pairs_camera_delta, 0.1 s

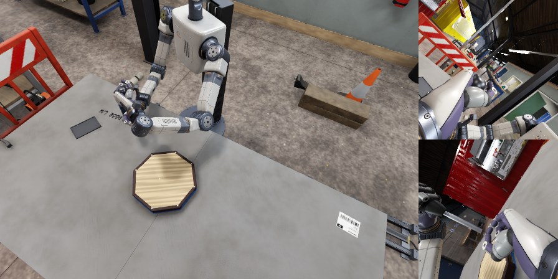R -370 -79 1059, 52 61 -60, -85 42 -31, 0, tips 18 39 106, 19 51 108, 7 45 63, -10 43 56, -22 42 51. L -352 -249 924, 9 -87 49, 98 17 12, 0, tips 35 -63 102, 19 -36 70, 5 -34 70, -9 -30 66, -21 -29 65. Base. Camera 1048, 5 -54 -84

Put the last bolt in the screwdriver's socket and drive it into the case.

R: position x=+0 y=+0 z=-1 thumb thumb_x=+1 thumb_y=+3 thumb_z=-1 index index_x=+1 index_y=-5 index_z=-3 middle middle_x=+0 middle_y=+0 middle_z=+1 ring ring_x=+0 ring_y=+0 ring_z=+0 little little_x=+0 little_y=+0 little_z=+0 | L: position x=+0 y=-1 z=-1 rotation rx=-0.5 ry=-0.1 rz=+0.0 thumb thumb_x=-1 thumb_y=-2 thumb_z=-1 index index_x=+2 index_y=-9 index_z=-13 middle middle_x=+0 middle_y=-11 middle_z=-15 ring ring_x=-1 ring_y=-11 ring_z=-11 little little_x=-2 little_y=-12 little_z=-19
